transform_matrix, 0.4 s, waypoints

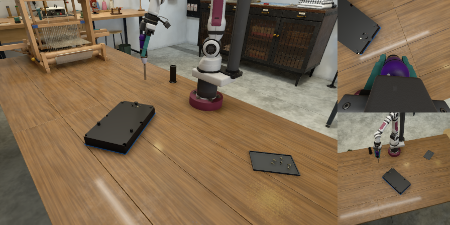R 212 -244 249, 27 -14 -95, -45 -89 1, 34. Camera 803 615 538, -57 -64 -52, -75 66 1
matrix: 0.853 -0.449 0.265 0.212 -0.426 -0.893 -0.143 -0.244 0.301 0.009 -0.954 0.249; gripper: 0.034

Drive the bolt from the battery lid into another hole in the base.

matrix: 0.948 0.085 0.308 0.287 0.081 -0.996 0.027 -0.185 0.309 0.000 -0.951 0.238; gripper: 0.024
